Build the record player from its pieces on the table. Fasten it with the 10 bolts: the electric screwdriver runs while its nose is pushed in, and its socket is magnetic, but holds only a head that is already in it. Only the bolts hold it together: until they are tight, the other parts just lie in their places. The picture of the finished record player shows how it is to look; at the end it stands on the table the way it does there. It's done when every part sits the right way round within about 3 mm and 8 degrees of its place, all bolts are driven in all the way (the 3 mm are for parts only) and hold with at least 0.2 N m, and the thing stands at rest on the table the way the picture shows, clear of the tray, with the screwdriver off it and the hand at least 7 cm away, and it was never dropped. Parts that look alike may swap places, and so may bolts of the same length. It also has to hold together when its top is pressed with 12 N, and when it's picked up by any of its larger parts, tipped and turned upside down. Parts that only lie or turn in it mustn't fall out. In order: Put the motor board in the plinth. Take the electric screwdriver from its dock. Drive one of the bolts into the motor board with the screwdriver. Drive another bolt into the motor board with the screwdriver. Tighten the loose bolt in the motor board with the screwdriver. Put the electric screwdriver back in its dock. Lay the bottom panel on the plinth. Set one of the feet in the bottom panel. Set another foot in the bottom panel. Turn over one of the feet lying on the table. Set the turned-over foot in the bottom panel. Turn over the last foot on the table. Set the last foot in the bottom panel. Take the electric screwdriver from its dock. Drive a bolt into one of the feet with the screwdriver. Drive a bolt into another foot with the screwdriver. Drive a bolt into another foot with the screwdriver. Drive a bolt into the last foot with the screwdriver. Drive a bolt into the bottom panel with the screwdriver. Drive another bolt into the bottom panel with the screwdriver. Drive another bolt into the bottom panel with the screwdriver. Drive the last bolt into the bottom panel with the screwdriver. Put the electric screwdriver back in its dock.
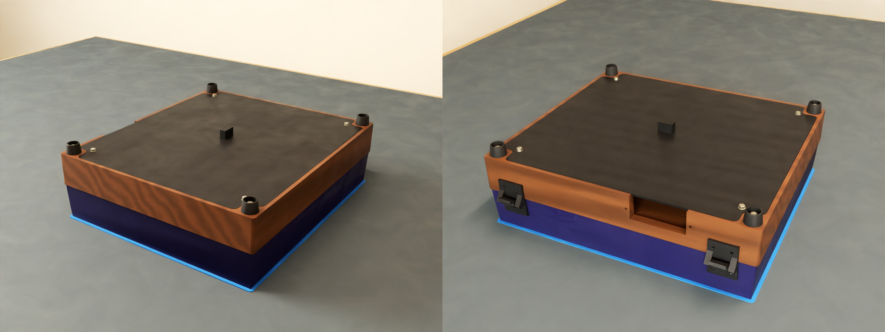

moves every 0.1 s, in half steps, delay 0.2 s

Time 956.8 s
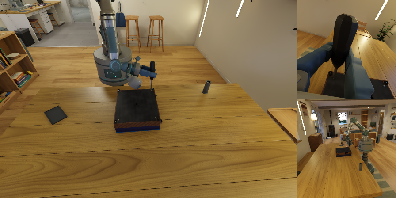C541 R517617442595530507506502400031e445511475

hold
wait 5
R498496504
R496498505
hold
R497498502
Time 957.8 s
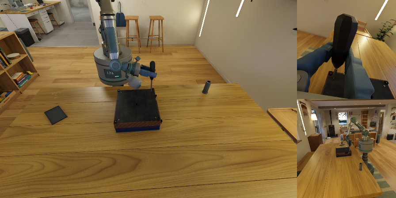C541 R517617442595530507506502400031e445511475

R497496500
hold
R500496500
hold
R501498502
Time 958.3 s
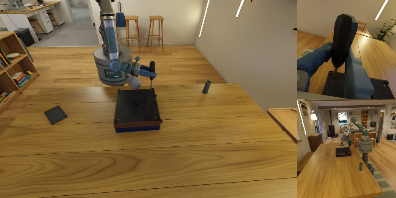C541 R517618442595530507506503400031e445512475

hold
R500498503
R498498504
hold
R496496505
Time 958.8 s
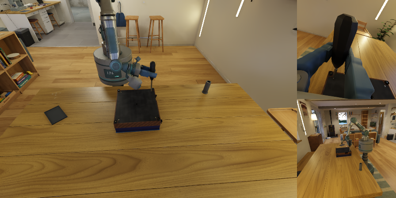C541 R518618442595530507506502400031e445512474

R495496504
hold
R497498500
hold
R498498501
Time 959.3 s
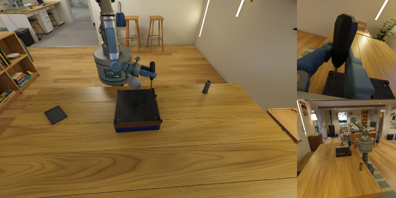C541 R517618442595530507506502400031e445512474

hold
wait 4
R498498501
hold
R497500502
R497500502
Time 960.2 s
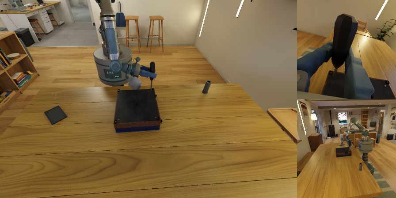C541 R517619442595530507506502400031e445512474

hold
R498500501
R498496501
hold
hold
hold
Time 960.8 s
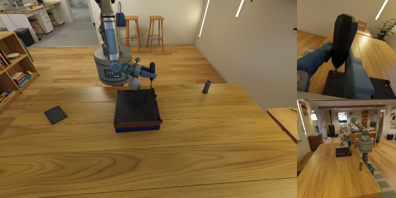C541 R517619442595530507506503400031e445513474

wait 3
R498498501499500498500
R498502501
R498506501
R500508503
R501508502
hold
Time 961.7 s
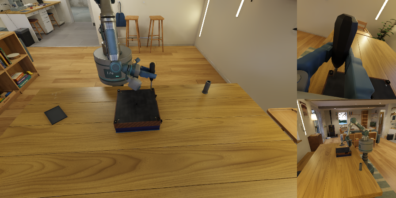C541 R517620442595530507506503400031e445513473

hold
hold
hold
hold
hold
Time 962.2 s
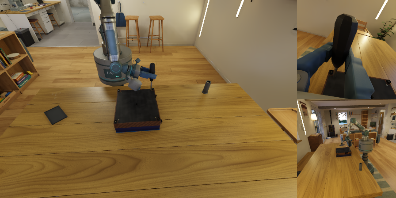C541 R517621442595530507506503400031e445514473

hold
hold
hold
hold
hold
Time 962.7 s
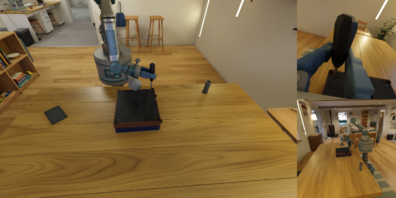C541 R517621442595530507506503400031e445514473

hold
hold
R500504503
hold
hold
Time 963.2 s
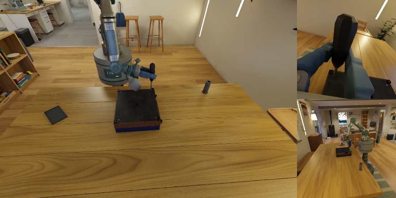C541 R517621442595530507506503400031e445514473

hold
hold
hold
hold
hold
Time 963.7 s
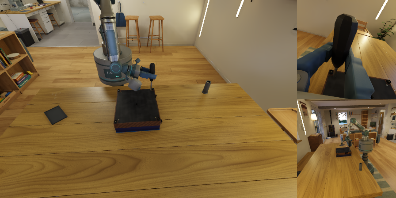C541 R517621442595530507506503400031e445514472

R501504502
hold
hold
R500502503
hold
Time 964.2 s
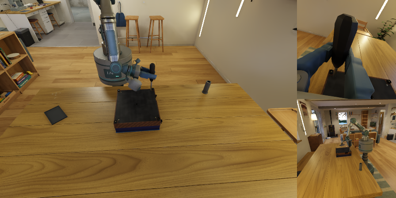C541 R517621442595530507506503400031e445514472

hold
hold
R501504502
hold
hold
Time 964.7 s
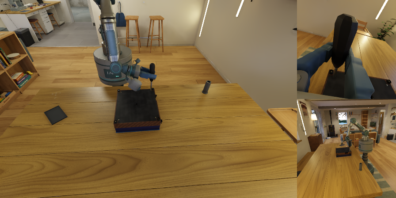C541 R517621442595530507506503400031e445514472

R500502503
hold
hold
hold
R501504502
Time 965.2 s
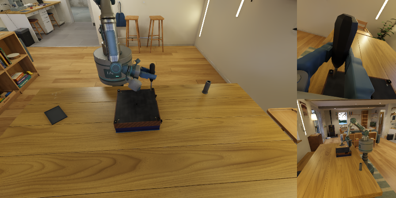C541 R517621442595530507506503400031e445514472

hold
hold
R500502503
hold
hold
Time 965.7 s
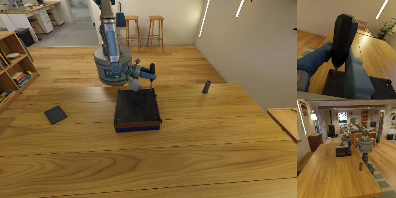C541 R517621442595530508507503400031e445515472

hold
hold
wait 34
R501498502
R500488503
R500480503
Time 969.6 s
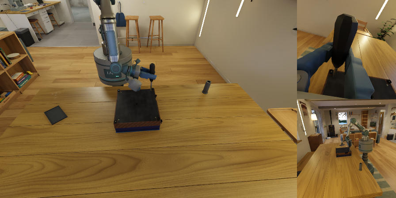C541 R517621442595530507506503400031e445514472

R500476503
R500470503
R500464503
R498462501
R498466501
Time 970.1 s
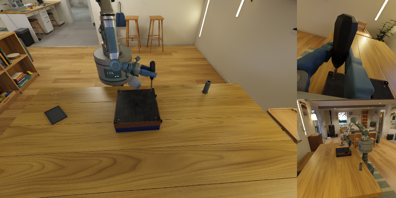C541 R517616442595529506506502400031e445510476

R497478502
hold
R498494501
R498496501
hold
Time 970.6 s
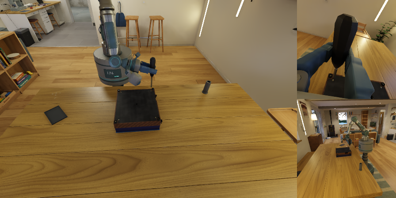C541 R517611442595529507506502400031e444507479

R497496502
B500504500
B500517500
B499532500
B499543499
B499543499
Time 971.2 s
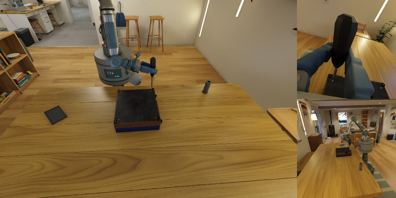C541 R520611442596529507506502400031e450507479

B499534500
B499518500
hold
hold
hold
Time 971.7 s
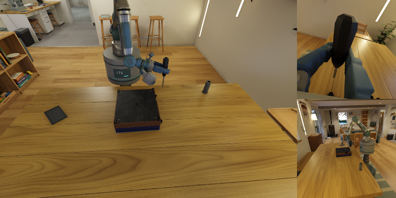C541 R538612444595530507506502400031e463507481

hold
hold
hold
hold
hold
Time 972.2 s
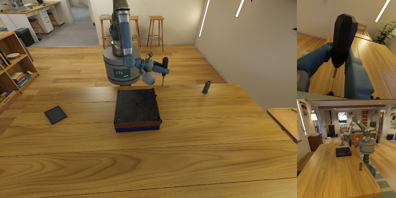C541 R537611444595529506506502400031e463507481

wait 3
R500496503
R510496507
R526494511500498500500
R549494518500494503500
R568494523500492503500
R587496529500492503500
R597496529500492503500
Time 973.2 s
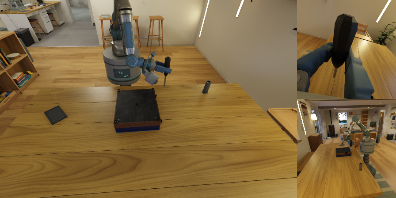C541 R544611446595530509509502400031e469507482

R602494531500492503500
R602492531498492501500
R599490530498494501500
R599490530500494500500
R599490530500492500500
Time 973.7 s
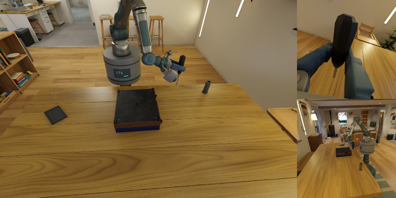C541 R570611453593532516516502401031e484510487

R599492530499492498500
R596492530499492498500
R596492530502494499500
R596490527502494499500
R597490529500494497500
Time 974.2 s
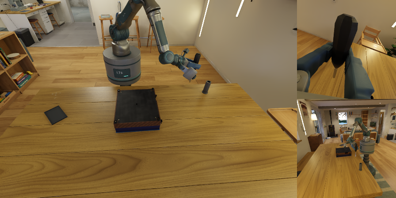C541 R596610461592533522523501403031e497516491

R596490530500494497500
R593490529500494497500
R585490523500494497500
R573492517502494496500
R554492511
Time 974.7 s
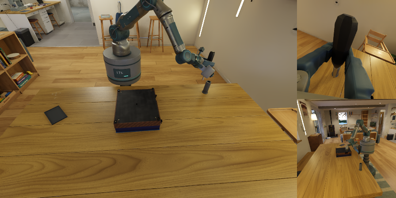C541 R622609468591531529529502404031e510525494

R534492509502498499500
hold
R501494502
hold
hold
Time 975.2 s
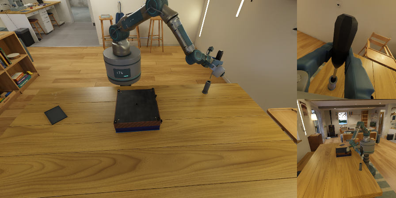C541 R632609470590530532532503405031e514529495

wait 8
R497498502
R495504504
R494514502
R491530502
R493548500499502498500
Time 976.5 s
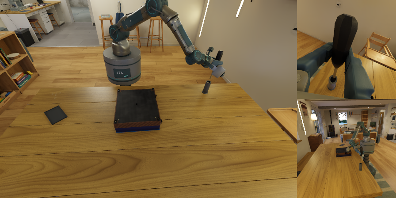C541 R632610470590530532532503405031e515530494

R496566501
R500574503
R500568503
R498558504
R495546504
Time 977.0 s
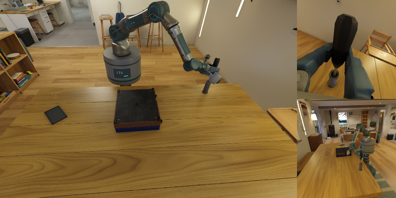C541 R632624470591529531532502405031e518538492

R495536504
R497524502
R497514502
hold
hold
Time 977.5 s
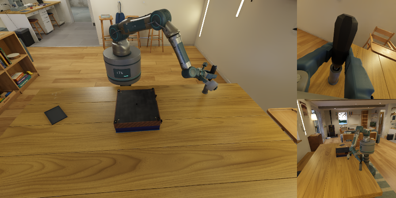C541 R632637470591529531531502405031e521548489

hold
hold
hold
R498498501
R496500501
R496502501
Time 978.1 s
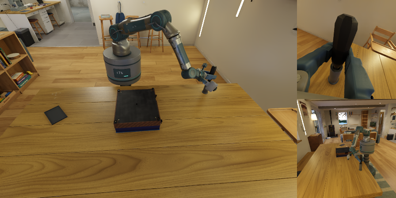C541 R632638470591529531531502405031e521548489

R497502502
R497504502
R497504502
R497502502
R498502501
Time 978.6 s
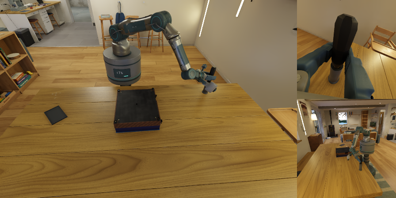C541 R631640470591529531531502405031e522549489

R498502501
R497504500
R496502501
R496504501
R497494502
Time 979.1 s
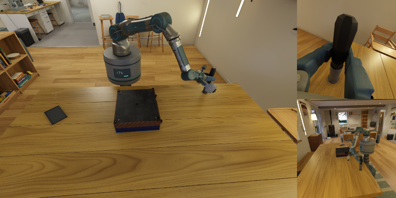C541 R632641470591529531531502405031e522551489

hold
hold
hold
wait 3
R496496501500500500524
hold
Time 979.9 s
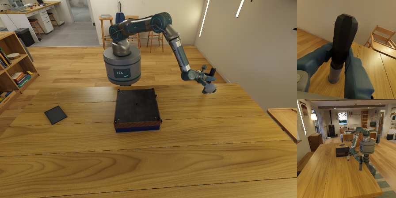C541 R632641470591529531531502405031e522551489

hold
hold
hold
hold
hold
hold
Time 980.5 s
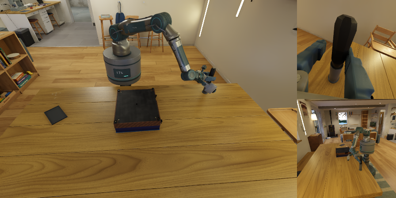C541 R631641470591529531531502405055e522551489

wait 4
R498496501
R499496496
R492496493
R481494492
R464490490
R449486483
R443482481
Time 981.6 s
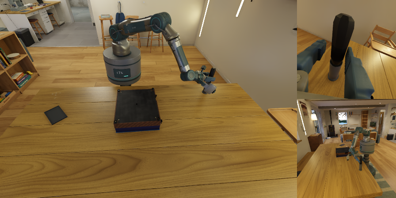C541 R629641468591529530531502405055e521550488

R447474480
R463470491500498500500
R479470496
R493480500
R497488500
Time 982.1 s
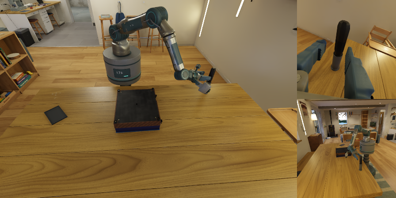C541 R618636464591529531532502405055e515543484

hold
hold
hold
hold
hold
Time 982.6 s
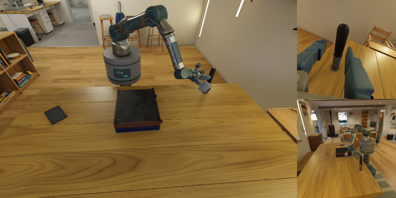C541 R617634464590529531532502405055e514541484

hold
hold
hold
hold
hold
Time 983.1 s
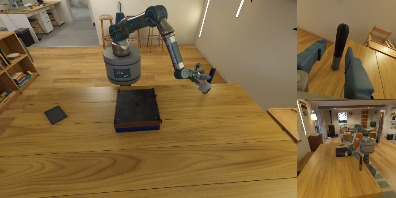C541 R617634464590529531532502405055e514541484

done
